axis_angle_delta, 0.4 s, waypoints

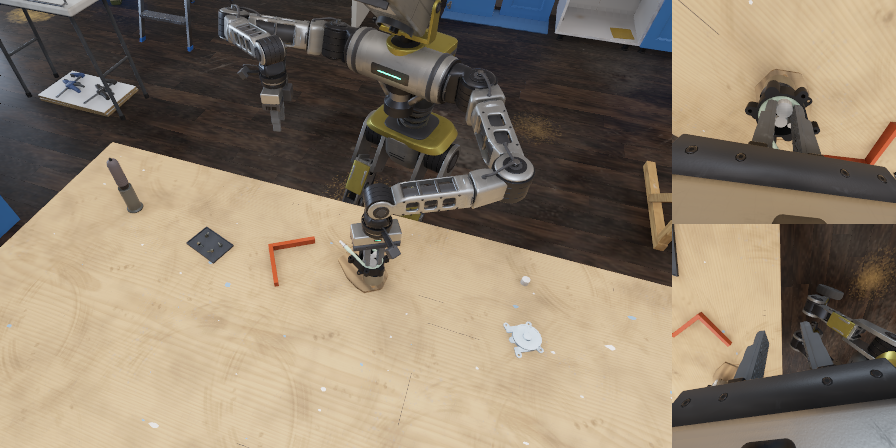R 340 -206 248, 0 0 -100, -87 -49 0, 40. L 487 215 106, 1 1 -100, 71 -71 0, 19. Base. Camera 1054 530 1002, -52 -39 -76, -60 80 -1

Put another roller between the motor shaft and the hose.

right position: 0.0 0.0 0.0; rotation: 0.96 0.15 0.25 0.1
left position: 0.1 -0.1 -0.7; rotation: -0.96 -0.23 -0.17 0.1; gripper: 1.1
base: 0.0 0.0 0.0
